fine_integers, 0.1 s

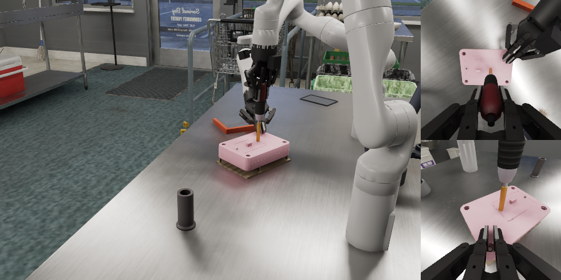R 401 -74 88, -36 77 -52, 91 42 0, 8. L 390 5 231, 2 -2 -100, -51 -86 0, 29. Camera 152 1186 579, 29 -87 -39, -95 -32 0
40099,-7372,8850,-11812,-18520,-6657,816,38981,495,23147,30204,-8261,447,2908

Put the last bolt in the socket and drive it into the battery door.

40107,-7391,8552,-11858,-18549,-6637,893,38929,529,22609,30189,-8261,439,0
